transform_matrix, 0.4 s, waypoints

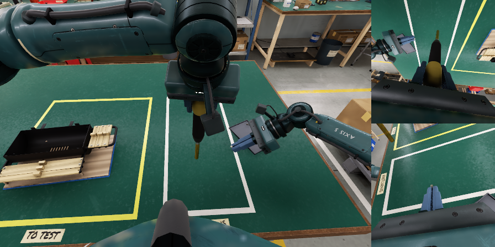R 465 -191 55, 0 76 -65, 100 -2 -2, 2. L 401 -53 288, 43 -8 -90, 18 98 0, 35. Base. Camera 111 -5 533, 70 -4 -71, -6 -100 0
right matrix: 0.031 1.000 -0.002 0.465 0.647 -0.018 0.762 -0.191 0.762 -0.025 -0.647 0.055; gripper: 0.002
left matrix: -0.886 0.183 0.426 0.401 0.166 0.983 -0.078 -0.053 -0.433 0.001 -0.901 0.288; gripper: 0.035
base: 0.000 0.000 0.000

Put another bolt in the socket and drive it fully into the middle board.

right matrix: 0.009 1.000 -0.001 0.406 0.108 0.000 0.994 -0.131 0.994 -0.009 -0.108 0.067; gripper: 0.000
left matrix: -0.886 0.183 0.427 0.401 0.165 0.983 -0.079 -0.070 -0.434 0.001 -0.901 0.278; gripper: 0.000
